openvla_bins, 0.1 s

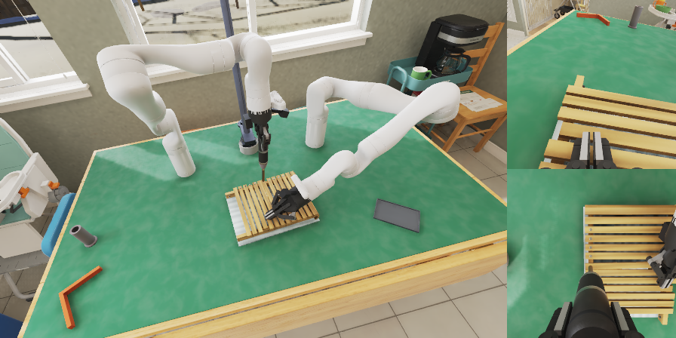R 32 -96 823, 10 68 72, 28 68 -68, 36. L 67 164 842, -78 58 25, -38 -74 55, 3. Camera 795, -10 -69 -72

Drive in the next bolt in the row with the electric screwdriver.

128 129 129 128 128 128 80 128 128 128 128 128 128 21
